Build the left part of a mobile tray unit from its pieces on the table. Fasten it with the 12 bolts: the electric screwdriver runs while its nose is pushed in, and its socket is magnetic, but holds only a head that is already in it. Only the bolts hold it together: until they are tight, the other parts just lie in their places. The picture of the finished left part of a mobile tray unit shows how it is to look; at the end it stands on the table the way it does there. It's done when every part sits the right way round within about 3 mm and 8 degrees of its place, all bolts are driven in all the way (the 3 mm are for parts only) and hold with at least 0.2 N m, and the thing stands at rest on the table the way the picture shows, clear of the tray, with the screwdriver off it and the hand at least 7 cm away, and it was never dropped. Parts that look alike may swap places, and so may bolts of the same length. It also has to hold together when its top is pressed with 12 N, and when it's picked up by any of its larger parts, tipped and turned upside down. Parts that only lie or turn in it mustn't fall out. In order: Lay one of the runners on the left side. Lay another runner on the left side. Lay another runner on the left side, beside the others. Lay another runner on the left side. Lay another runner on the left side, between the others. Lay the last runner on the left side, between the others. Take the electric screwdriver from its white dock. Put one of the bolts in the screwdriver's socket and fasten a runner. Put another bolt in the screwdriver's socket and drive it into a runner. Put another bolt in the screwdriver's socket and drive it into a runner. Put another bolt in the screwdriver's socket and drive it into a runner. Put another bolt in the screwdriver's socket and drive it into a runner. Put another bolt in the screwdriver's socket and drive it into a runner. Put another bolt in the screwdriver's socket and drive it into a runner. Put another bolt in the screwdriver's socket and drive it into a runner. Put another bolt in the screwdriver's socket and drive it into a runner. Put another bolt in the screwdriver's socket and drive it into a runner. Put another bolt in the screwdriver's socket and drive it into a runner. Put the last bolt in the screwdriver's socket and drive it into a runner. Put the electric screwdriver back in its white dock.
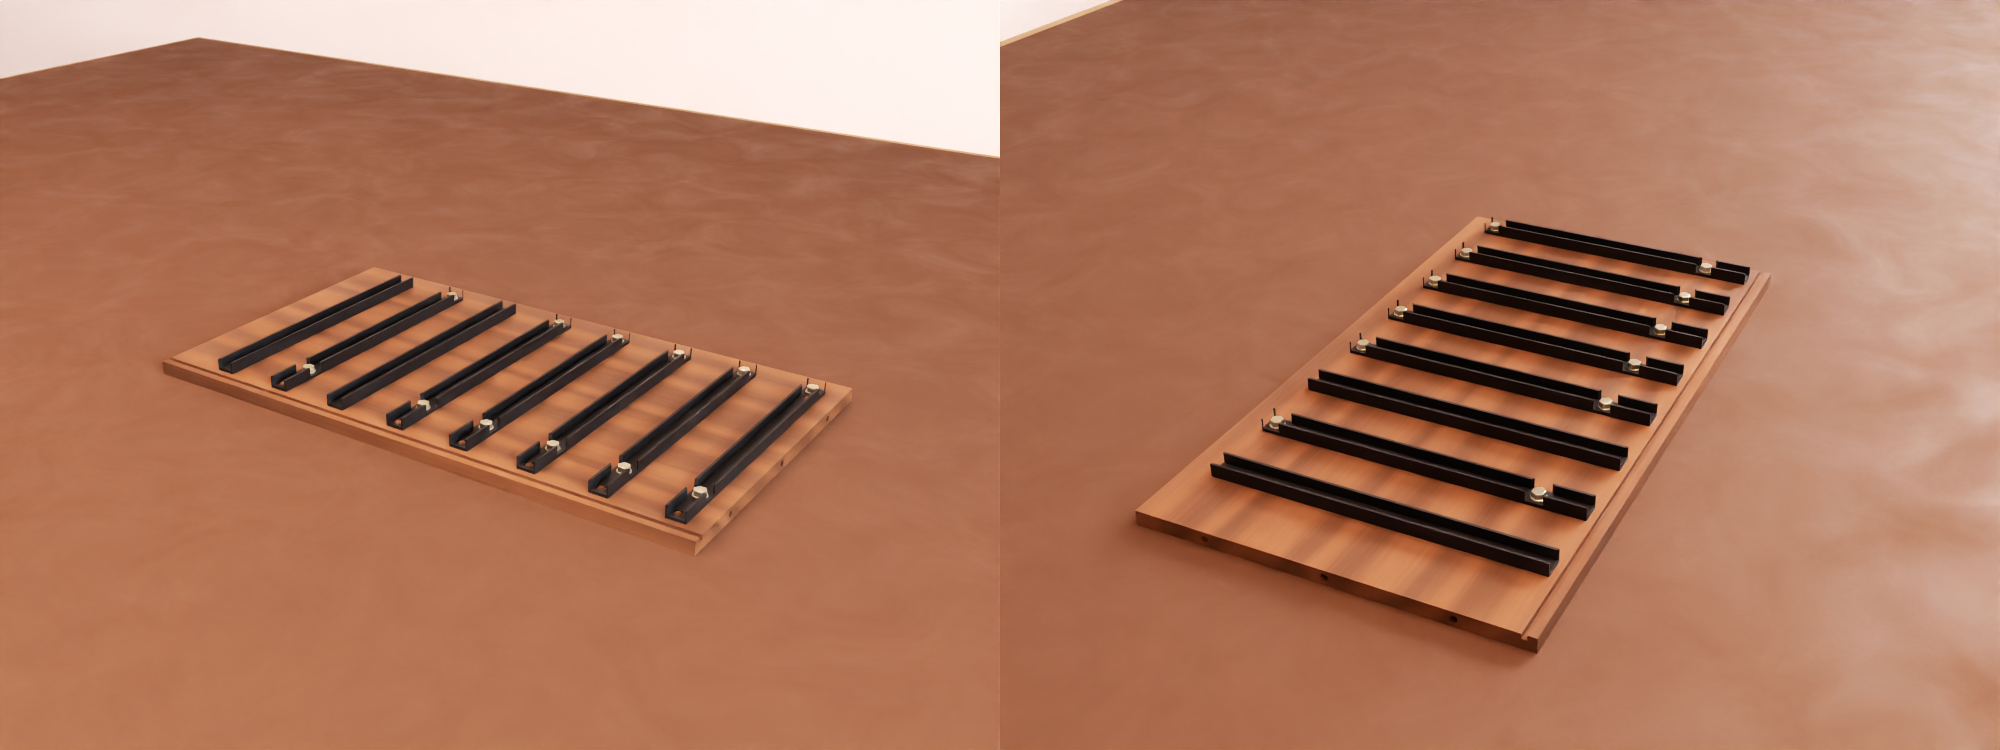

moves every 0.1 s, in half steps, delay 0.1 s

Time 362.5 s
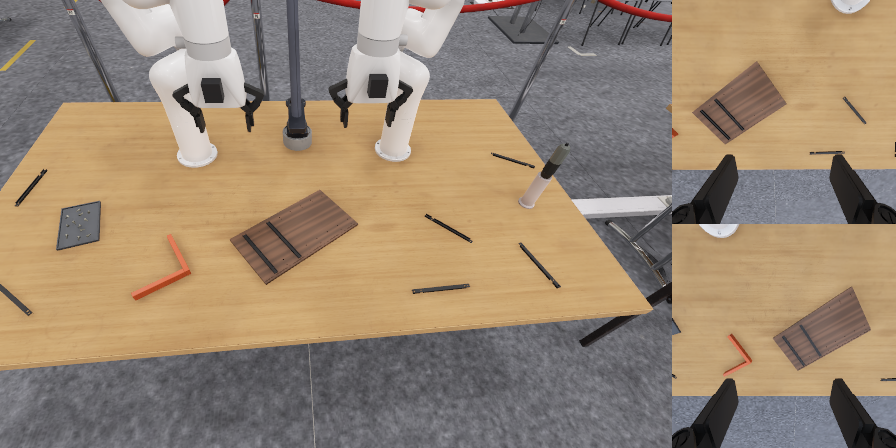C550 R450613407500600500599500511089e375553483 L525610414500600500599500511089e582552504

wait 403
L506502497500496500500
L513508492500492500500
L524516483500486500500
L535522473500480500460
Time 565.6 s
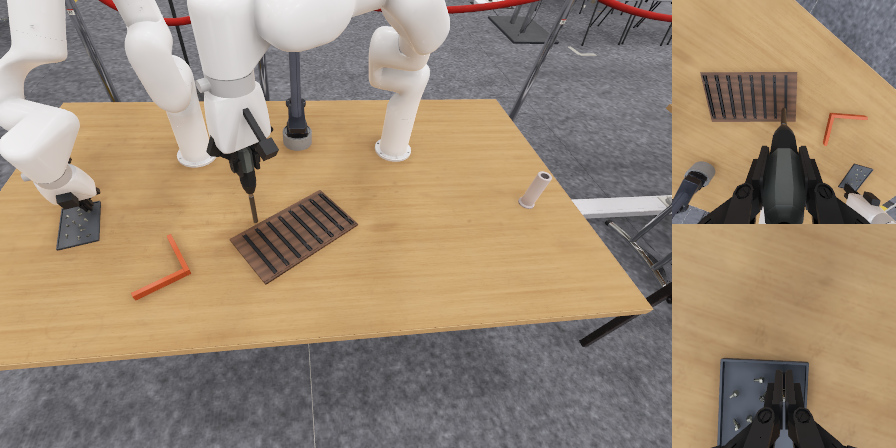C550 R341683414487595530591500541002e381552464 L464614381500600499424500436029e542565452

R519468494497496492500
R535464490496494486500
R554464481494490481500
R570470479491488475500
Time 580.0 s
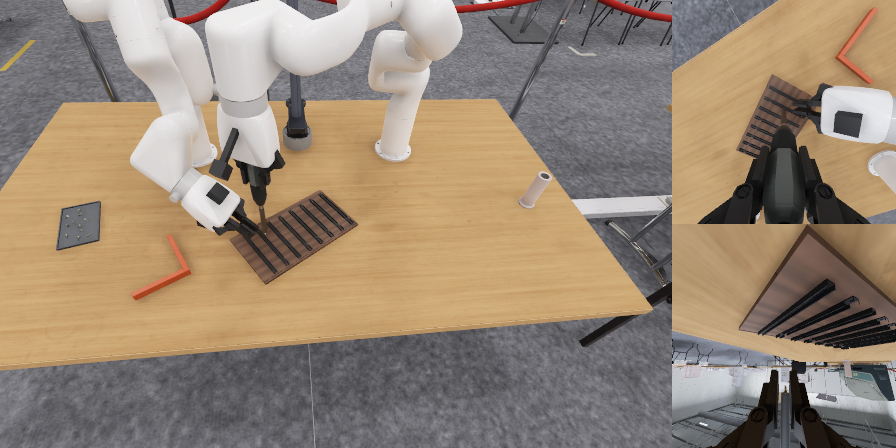C550 R459668382575562478528501596020e399551458 L471623378499600500407499537029e551565449

R526518483506482528500 L533552488
R526522483506482528500 L525550491
R522526483505484526500 L516542496
R520528485503486522500 L510534497
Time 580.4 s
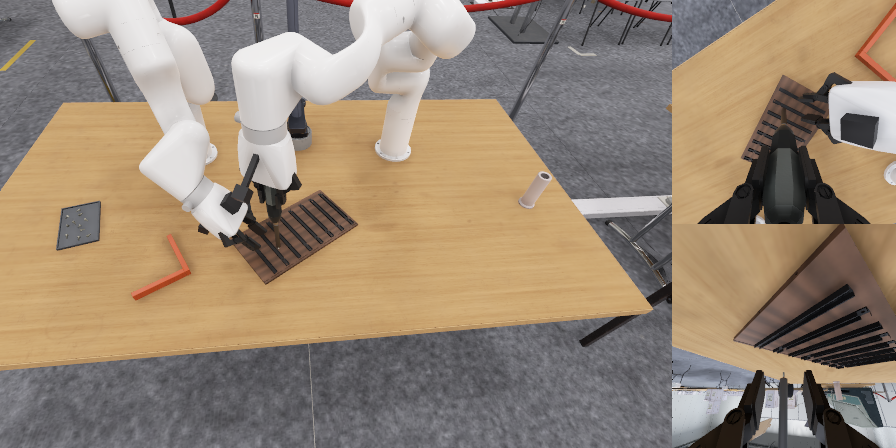C550 R464672378564576489515501599040e396554448 L477634376499600500407499537029e555564449

R513530488502490516500 L504524498
R509532493501492510500 L502522500
R503530494 L502516500
R501528496 L502510500
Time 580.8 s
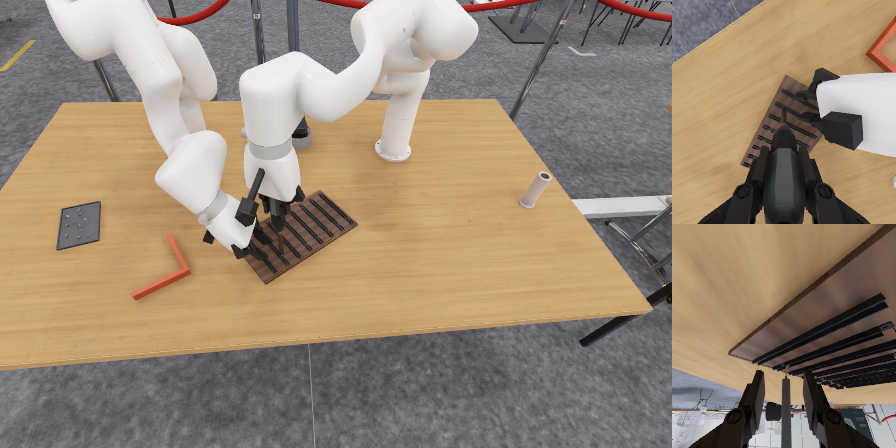C550 R467679376556583495508500600040e397558440 L478640375499600500407499537029e555565448

R499520496
R498514500 L500500500
R498508502
R500504502
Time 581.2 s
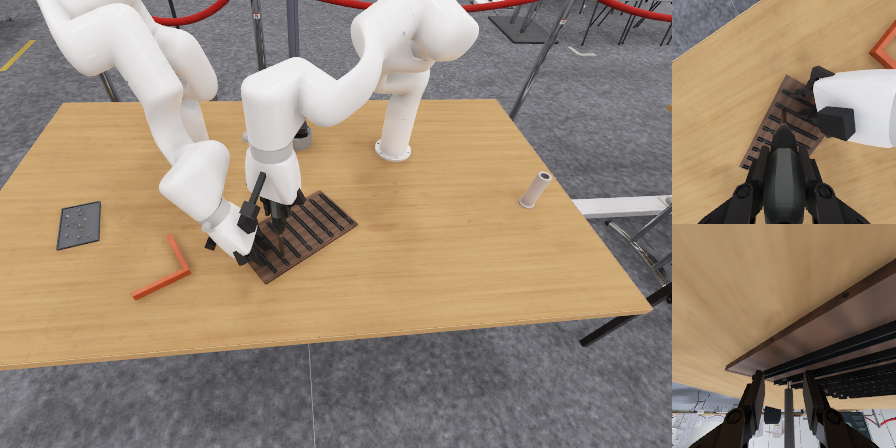C550 R467683375556583495508500600040e396560437 L478641375499600500407499537029e555565448

R500502500
hold
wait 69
R500502500 L500502498
L502504498
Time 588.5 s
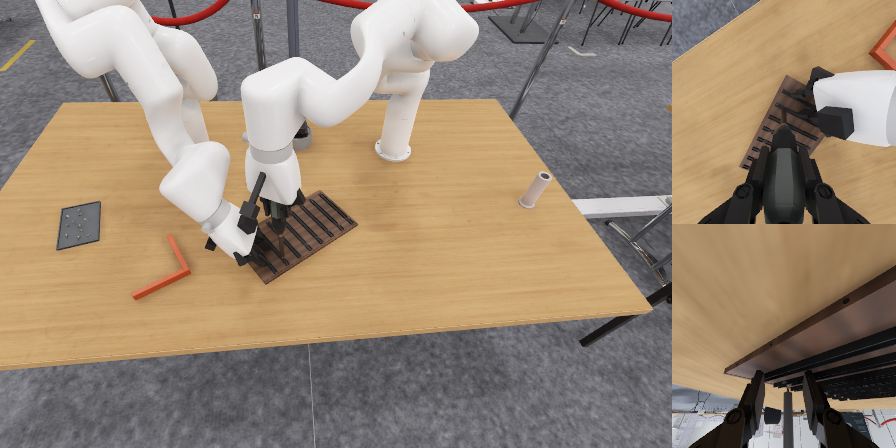C550 R467683375556583495508500600040e396560437 L478641375499600500407499537029e555565448

R500504502 L502504498
R498506502 L500502500
R498508502 L500502500
R498512502 L500504500
